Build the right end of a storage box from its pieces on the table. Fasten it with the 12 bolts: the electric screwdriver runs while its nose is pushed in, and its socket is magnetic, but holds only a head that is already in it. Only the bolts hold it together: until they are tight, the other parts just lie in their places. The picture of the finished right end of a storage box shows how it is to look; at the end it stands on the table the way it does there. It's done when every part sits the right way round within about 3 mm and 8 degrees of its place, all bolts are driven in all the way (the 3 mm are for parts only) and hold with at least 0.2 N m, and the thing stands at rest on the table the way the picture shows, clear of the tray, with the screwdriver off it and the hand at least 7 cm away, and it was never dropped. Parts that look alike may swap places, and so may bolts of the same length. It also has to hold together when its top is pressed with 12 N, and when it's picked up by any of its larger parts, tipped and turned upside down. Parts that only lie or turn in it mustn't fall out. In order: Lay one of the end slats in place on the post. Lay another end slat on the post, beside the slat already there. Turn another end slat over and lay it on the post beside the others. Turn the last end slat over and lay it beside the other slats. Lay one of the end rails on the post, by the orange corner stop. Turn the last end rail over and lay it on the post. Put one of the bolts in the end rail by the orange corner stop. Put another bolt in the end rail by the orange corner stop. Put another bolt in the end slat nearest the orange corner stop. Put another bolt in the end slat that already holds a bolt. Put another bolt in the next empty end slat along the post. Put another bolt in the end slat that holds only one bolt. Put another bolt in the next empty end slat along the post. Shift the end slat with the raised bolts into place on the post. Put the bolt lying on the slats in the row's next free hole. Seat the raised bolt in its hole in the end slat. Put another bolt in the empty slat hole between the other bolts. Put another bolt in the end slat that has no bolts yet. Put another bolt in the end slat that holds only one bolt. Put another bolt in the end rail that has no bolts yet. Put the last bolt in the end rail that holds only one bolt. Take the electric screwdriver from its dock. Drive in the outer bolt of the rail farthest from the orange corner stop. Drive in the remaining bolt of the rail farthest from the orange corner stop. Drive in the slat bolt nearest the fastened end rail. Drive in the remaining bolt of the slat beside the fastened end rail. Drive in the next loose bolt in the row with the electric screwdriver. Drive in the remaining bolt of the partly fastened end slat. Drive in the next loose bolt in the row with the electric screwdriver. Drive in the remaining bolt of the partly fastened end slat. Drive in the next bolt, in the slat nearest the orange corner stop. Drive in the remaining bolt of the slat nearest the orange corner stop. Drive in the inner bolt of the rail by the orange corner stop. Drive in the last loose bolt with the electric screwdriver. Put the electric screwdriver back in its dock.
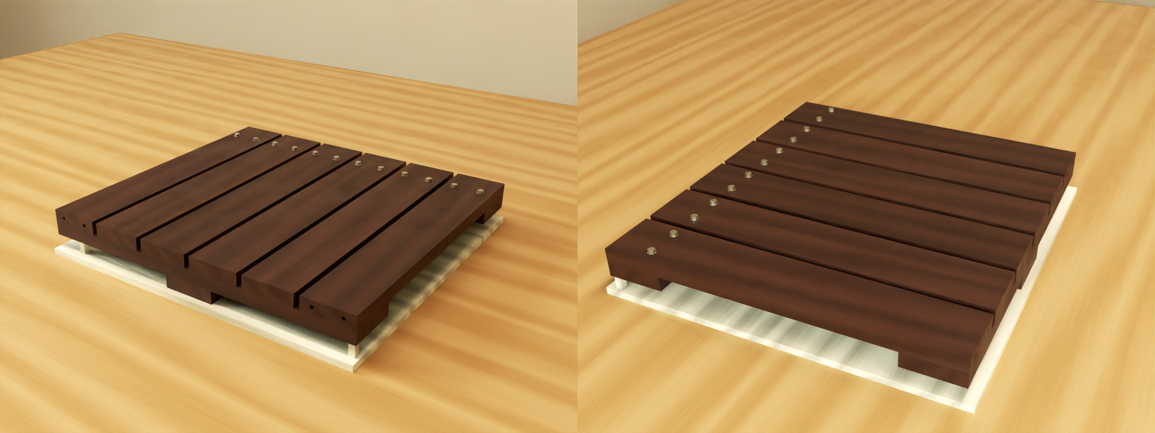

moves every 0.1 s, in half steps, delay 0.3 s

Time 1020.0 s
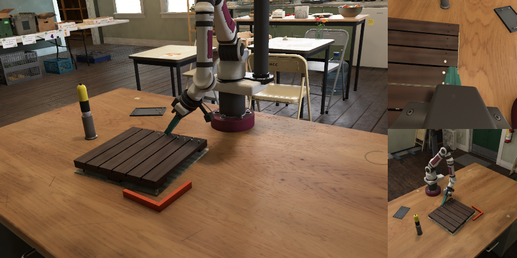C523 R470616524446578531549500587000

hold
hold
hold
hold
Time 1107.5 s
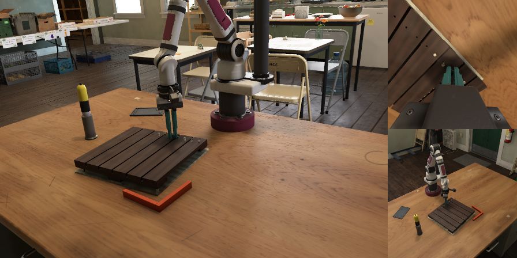C523 R476617516500600500598500521006

hold
hold
R500502500500500496500
R500502500501500489500
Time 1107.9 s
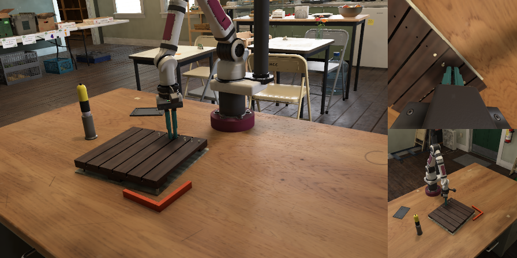C523 R476617516500600500598500521006

R500502500503500486500
R500502500504500484500
R500504500504500484500
R500504500504500484500
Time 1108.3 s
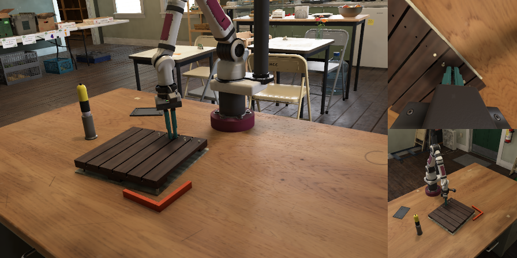C523 R476617516506600501598494521006

R498504499503500486500
R498504499503500486500
R498504499503500483500
R498504499503500483500
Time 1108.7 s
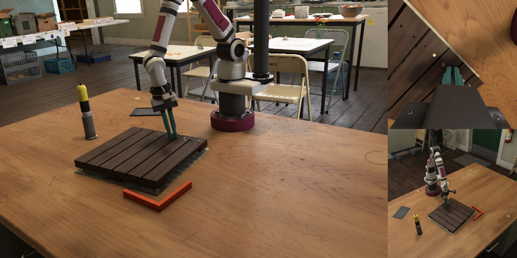C523 R476616516517599504596483520006

R498504499504500484500
R498504499503500486500
R497506501503500486500
R497506501503500486500
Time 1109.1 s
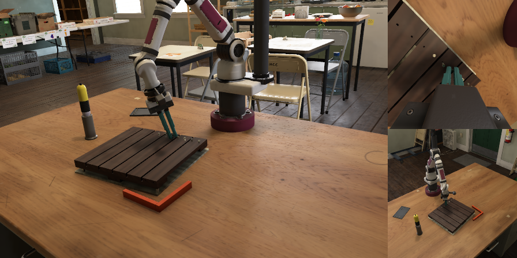C523 R476616516528596506594471520006

R496506500504500484500
R497506498503500486500
R496506500503500486500
R496506500503500486500
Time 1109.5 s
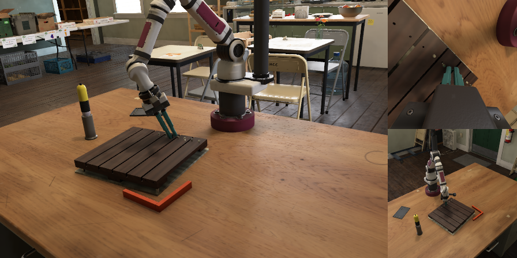C523 R476616516538592508590461519007

R494506499503500486500
R494506499502500488500
R494506499502500488500
R494506499502500488500
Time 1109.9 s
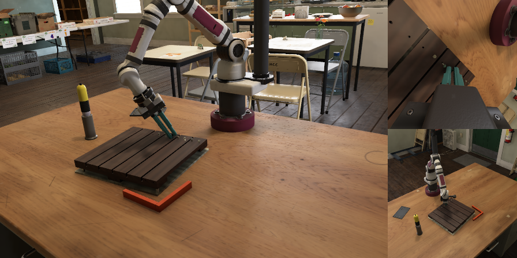C523 R476615516549587510585450518006

R494506499502498488500
R494506499501498489500
R494506499501500494500
hold
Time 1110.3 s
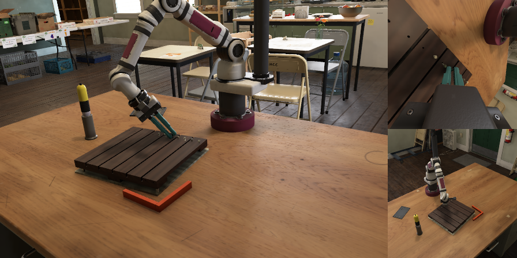C523 R476615516558580512579440517006

hold
hold
hold
hold
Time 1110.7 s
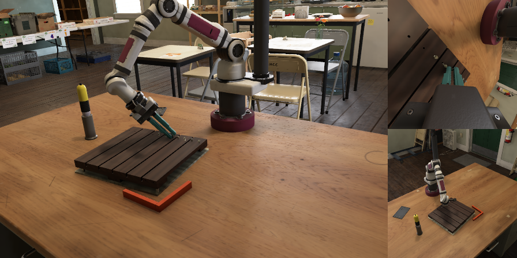C523 R476615516562578513576437516006

hold
hold
hold
hold
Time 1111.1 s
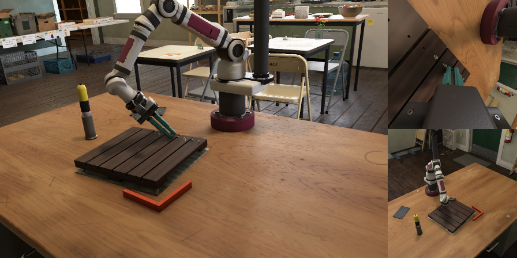C523 R476615516562578513576437516006

hold
hold
hold
hold
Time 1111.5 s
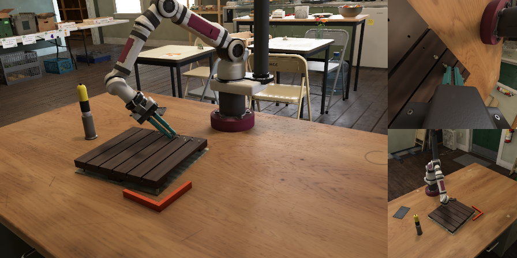C523 R476615516562578513576437516006

hold
hold
hold
hold
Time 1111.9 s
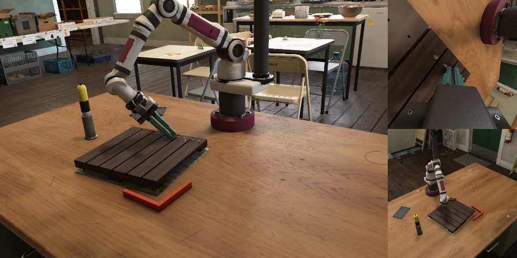C523 R476615516562578513576437516006

hold
hold
hold
hold
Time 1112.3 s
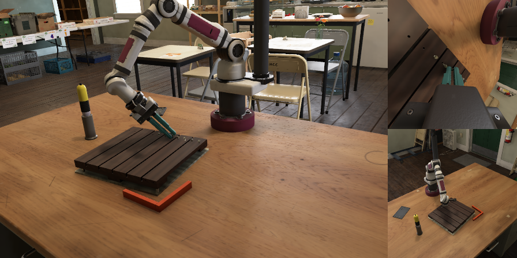C523 R476615516562578513576437516006

hold
hold
hold
hold
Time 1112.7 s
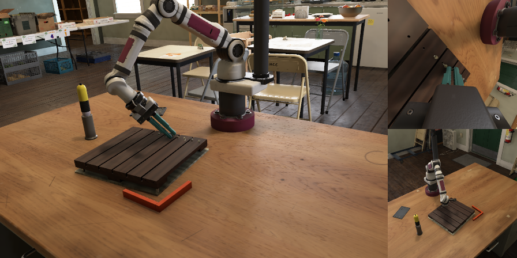C523 R476615516562578513576437516006

hold
hold
hold
hold
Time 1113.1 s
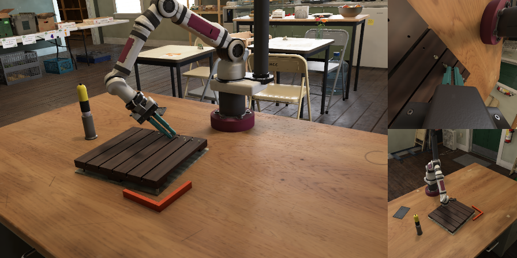C523 R476615516562578513576437516006

hold
hold
hold
hold
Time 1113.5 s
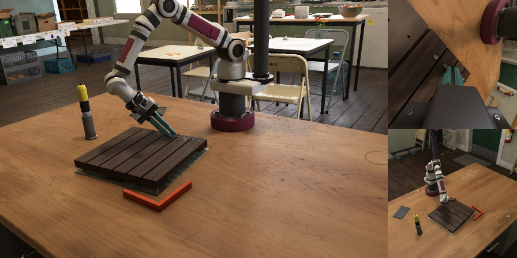C523 R476615516562578513576437516006

hold
hold
hold
hold
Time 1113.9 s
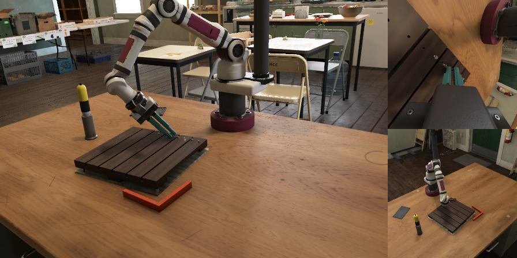C523 R476615516562578513576437516006

hold
hold
hold
hold
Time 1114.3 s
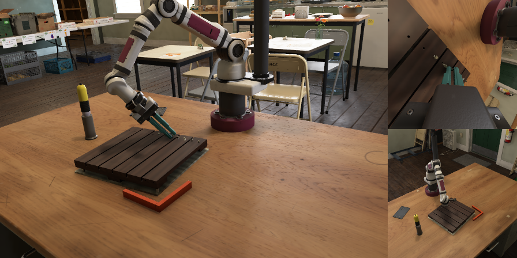C523 R476615516562578513576437516006

hold
hold
hold
hold
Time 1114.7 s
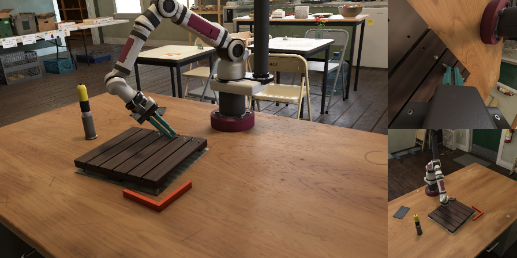C523 R476615516562578513576437516006

hold
hold
hold
hold
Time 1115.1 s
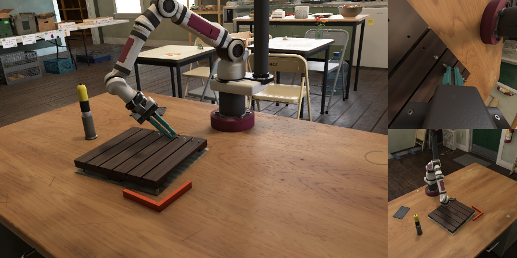C523 R476615516562578513576437516006

R497504501
R500500500500498504514
R500498500501498503507
R500496500
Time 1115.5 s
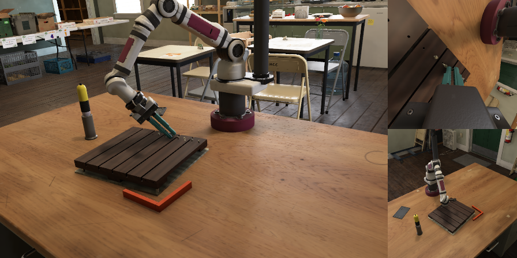C523 R476615516561578512576437516006

R500496500499500506500
R496500500497500514500
R497500498495500525500
R498496499493500533500
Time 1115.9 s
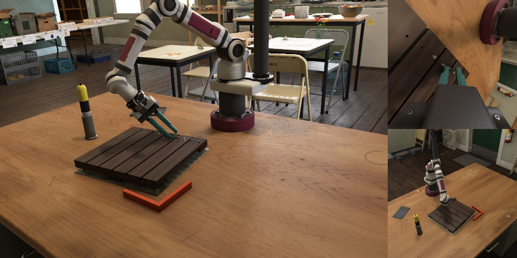C523 R476614516560579513577439516019

R498494499492500535500
R497492501493500537500
R496494500493500537500
R496494500493500537500
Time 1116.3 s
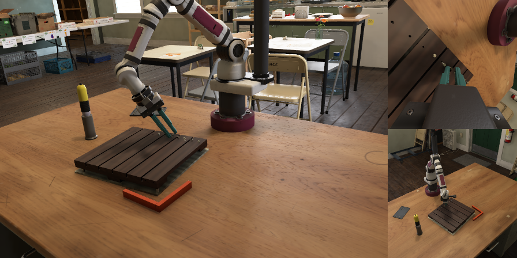C523 R476614516542590509588457519013

R498494499494500536500
R498492499494500536500
R498492499492500530500
R498494499495500522500
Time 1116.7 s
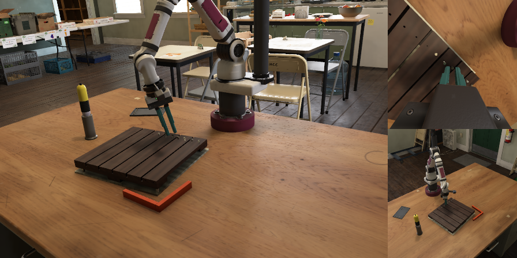C523 R475612516517598504596482520013

R500498500498500512500
R500498500
hold
R500500500
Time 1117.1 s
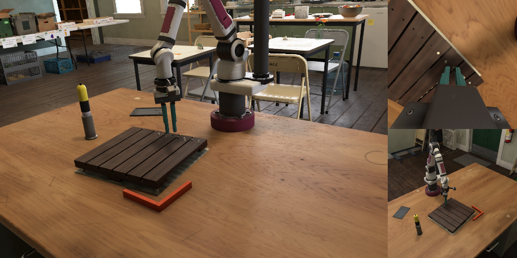C523 R475611516500600500598500520013

hold
hold
hold
hold
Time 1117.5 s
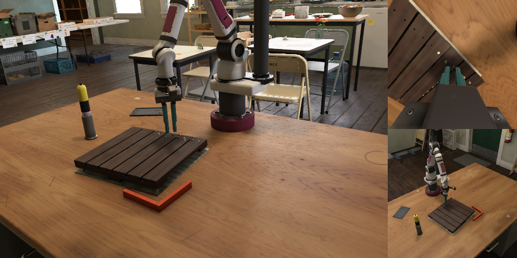C523 R475611516500600500598500520013

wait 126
R500500500500502500503
R500500500500510500500
R500500500500518500500
R501500498500528500496
R501500498500534500500
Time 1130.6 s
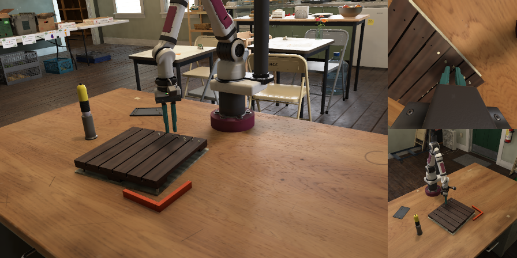C523 R475611516500600501598500519013

R500500500500538500500
R500500500500538500500
R500502500502538501500
R500502500502538501500
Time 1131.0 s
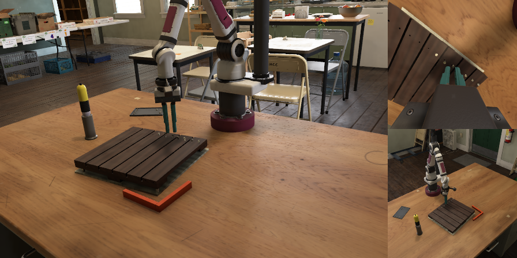C523 R475611516500600501600500499011

R500502500500538500500
R501502498500536500500
R501504498501532498500
R500506500501526498500
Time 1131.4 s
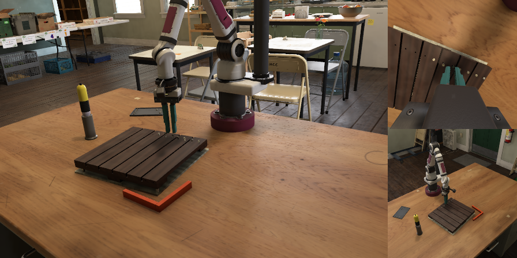C523 R475611516500600501596500472011

R500514500500514500500
R500520500
R500522500
R500516500
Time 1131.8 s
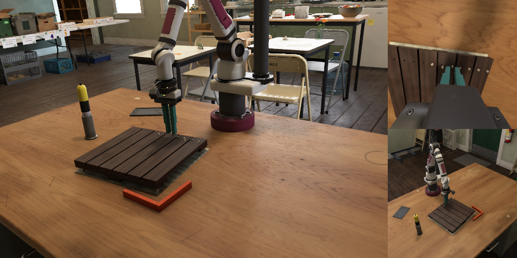C523 R475612516502600502588499452011

R500512500
hold
hold
R500500500500500500489
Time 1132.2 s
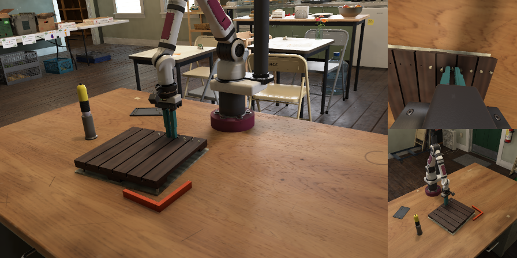C523 R475616516501600502588500452011

hold
hold
hold
hold
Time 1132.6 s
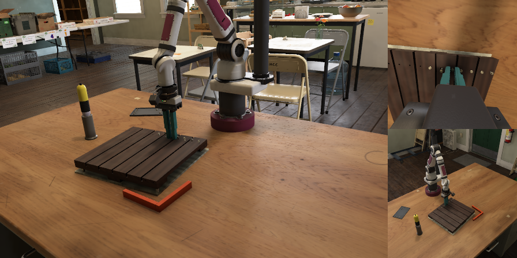C523 R475617516501600501588500452011

hold
hold
hold
hold
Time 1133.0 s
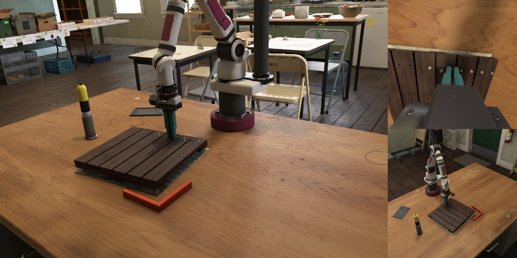C523 R475617516501600501588500452006

hold
hold
hold
hold
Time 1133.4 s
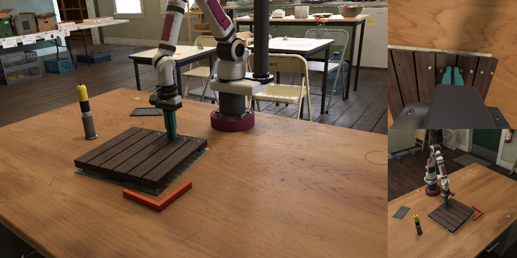C523 R475617516501600501588500452006

hold
hold
hold
hold
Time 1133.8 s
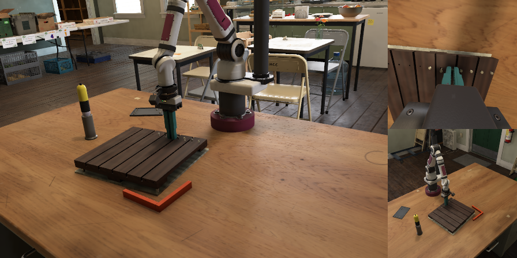C523 R475617516501600501588500452006

hold
hold
hold
hold
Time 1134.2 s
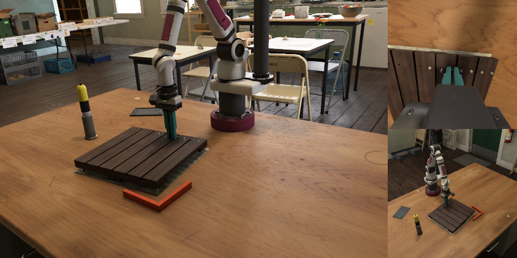C523 R475617516501600501588500452006

hold
hold
hold
hold
